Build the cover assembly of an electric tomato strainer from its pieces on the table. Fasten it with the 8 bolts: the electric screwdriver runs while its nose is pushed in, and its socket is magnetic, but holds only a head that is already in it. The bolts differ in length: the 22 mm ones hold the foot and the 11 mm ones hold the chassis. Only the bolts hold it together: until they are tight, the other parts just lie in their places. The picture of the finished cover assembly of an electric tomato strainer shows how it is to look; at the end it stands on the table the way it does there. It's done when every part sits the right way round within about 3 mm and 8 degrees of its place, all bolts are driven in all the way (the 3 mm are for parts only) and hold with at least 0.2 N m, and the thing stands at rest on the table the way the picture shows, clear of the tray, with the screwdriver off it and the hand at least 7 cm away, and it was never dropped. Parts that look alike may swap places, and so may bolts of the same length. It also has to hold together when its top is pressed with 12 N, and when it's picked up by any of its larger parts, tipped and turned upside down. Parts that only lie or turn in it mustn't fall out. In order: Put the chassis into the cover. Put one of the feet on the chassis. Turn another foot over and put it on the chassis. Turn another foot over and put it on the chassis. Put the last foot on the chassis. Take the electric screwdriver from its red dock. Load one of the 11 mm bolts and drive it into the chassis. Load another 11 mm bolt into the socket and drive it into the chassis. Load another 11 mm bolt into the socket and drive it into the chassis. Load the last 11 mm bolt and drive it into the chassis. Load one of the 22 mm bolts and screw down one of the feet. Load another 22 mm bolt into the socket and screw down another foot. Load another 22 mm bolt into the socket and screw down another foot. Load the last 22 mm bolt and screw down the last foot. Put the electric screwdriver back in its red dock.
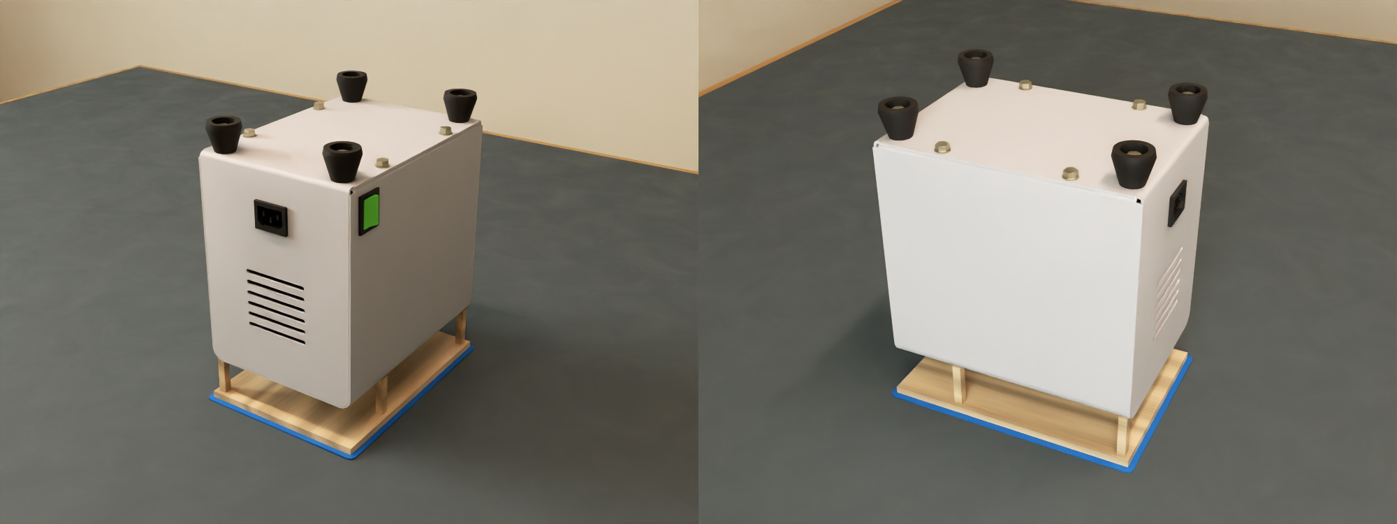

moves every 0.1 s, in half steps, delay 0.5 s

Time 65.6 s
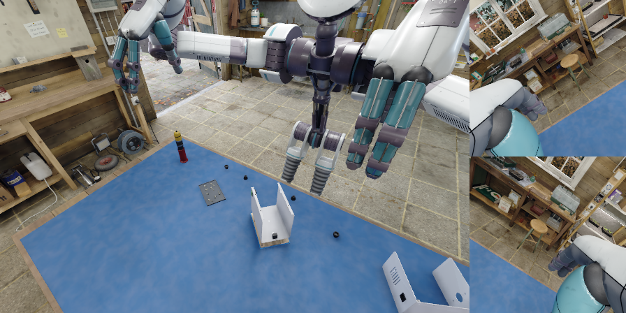C540 R449547383500600499439499421119t521487652i530630654m506630655e426551496 L547548314499600500561501579119t521514652i530370654m506370654e647571324

hold
hold
hold
hold
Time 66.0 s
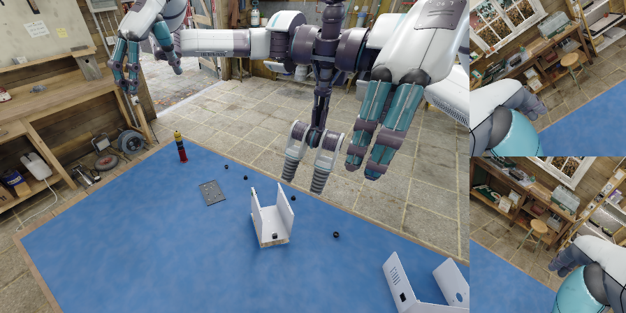C540 R449546384499600499439499421119t521487652i530630654m506630655e429551497 L547548314499600500561501580119t521514652i530370654m506370654e647571328

hold
hold
hold
hold
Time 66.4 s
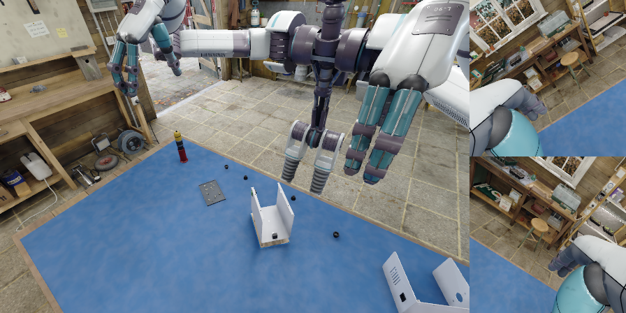C540 R448548383500600500439501421119t521487652i530630654m506630655e429552496 L546549314500600500560500580119t521514652i530370654m506370654e647572328

hold
hold
hold
hold
